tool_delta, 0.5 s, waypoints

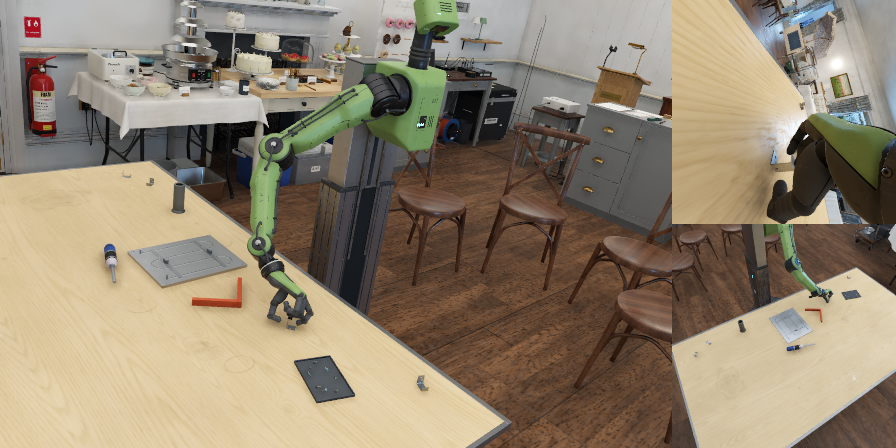R 6 885 1316, -3 78 -62, 97 -14 -22, 25, tips 17 19 107, 17 74 108, 6 44 74, -10 41 66. Base. Camera 1657, 6 40 91, 99 -15 0

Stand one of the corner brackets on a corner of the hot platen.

R501500501500500500492t500505500i500495500m500500500r500500500 B500500500
